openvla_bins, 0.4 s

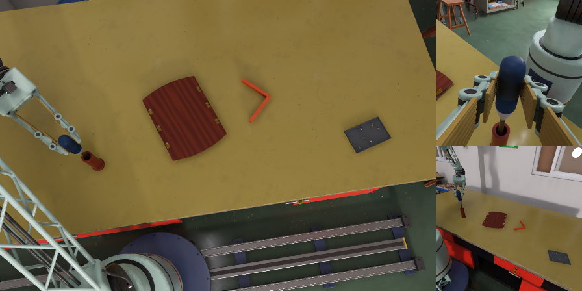R -449 -9 1029, 66 69 29, -66 72 -22, 36. Base. Camera 1235, -1 -30 -95

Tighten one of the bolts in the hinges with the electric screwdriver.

131 109 81 128 128 128 38 128 128 128
